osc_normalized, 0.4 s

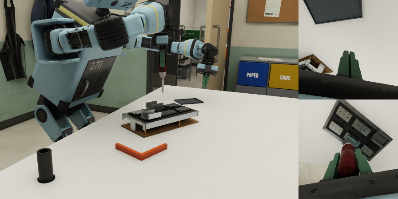R 445 -44 274, 0 13 -99, 33 -94 -12, 33. L 558 343 108, 0 -35 -94, 95 31 -11, 2. Base. Camera 851 -1163 422, -37 89 -25, 92 39 2

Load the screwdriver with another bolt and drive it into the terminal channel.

[0.350, 0.435, 0.132, 0.356, -0.008, 0.003, 0.99, 0.099, -0.218, 0.220, -0.298, -0.141, -0.286, 1.00, 0.000, 0.000, 0.000]
